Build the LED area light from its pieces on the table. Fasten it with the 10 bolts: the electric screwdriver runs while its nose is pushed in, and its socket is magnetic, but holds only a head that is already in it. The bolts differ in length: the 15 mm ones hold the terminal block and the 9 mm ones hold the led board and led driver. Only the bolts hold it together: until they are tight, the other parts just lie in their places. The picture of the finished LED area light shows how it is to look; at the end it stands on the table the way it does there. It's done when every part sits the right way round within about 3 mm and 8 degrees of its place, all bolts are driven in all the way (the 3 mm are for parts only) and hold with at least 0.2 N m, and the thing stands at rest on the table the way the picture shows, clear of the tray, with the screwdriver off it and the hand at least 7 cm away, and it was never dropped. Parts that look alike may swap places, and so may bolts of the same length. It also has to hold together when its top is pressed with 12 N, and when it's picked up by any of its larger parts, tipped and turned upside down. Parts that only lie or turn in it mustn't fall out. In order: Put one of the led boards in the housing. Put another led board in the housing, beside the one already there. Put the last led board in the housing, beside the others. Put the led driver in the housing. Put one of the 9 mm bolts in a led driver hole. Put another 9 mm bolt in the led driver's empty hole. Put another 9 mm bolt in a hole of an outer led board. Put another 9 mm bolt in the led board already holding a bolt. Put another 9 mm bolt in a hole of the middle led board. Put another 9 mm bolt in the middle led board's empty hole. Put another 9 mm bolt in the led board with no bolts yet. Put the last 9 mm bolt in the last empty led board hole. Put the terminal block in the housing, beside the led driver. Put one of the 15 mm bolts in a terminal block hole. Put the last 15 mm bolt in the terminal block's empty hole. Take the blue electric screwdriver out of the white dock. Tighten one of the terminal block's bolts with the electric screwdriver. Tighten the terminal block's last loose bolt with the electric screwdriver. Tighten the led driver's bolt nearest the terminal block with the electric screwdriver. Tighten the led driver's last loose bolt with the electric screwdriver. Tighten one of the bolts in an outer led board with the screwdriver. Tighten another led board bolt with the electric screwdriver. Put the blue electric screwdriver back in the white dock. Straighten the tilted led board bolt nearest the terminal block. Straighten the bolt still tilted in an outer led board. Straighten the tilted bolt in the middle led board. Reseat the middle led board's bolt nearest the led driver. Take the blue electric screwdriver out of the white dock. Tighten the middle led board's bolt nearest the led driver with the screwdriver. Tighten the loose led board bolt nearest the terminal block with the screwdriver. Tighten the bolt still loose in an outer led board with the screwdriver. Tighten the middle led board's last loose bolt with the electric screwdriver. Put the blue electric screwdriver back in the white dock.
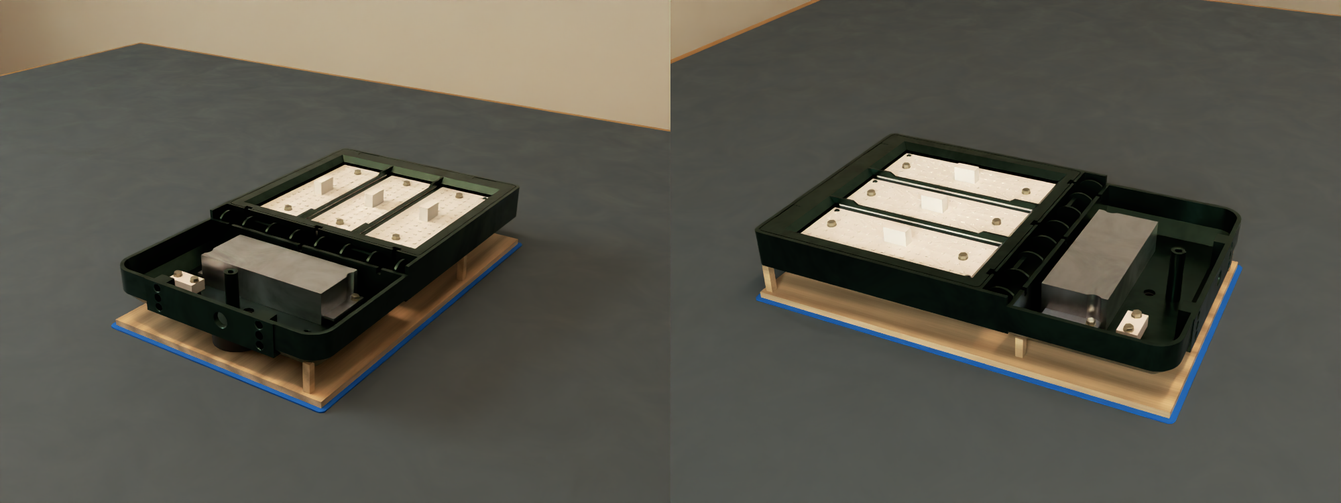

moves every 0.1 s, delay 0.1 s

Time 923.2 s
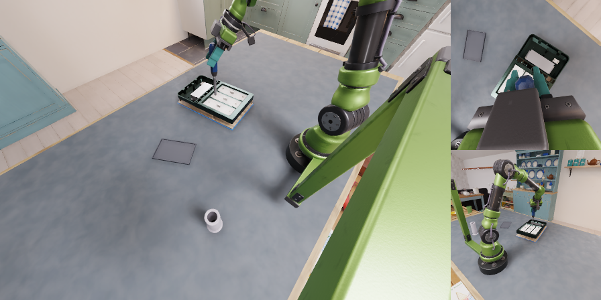C557 R483583409445583494485497599031e563508358

R501508500
hold
R501509500
hold
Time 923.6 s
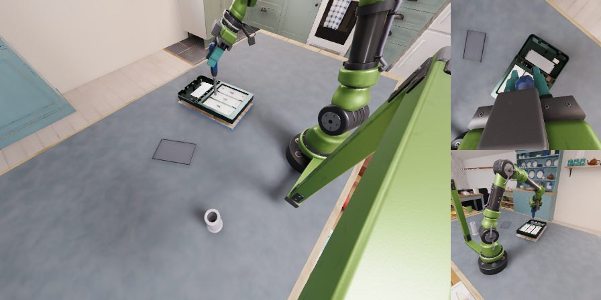C557 R483583409445583494485497599031e563508358

hold
hold
hold
R500510500
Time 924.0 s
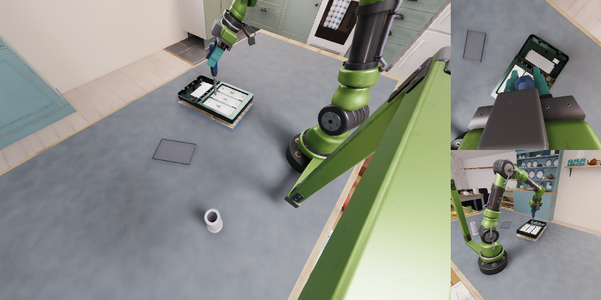C557 R483583409445583494485497599031e563508358

hold
R500499500500500500500
hold
hold
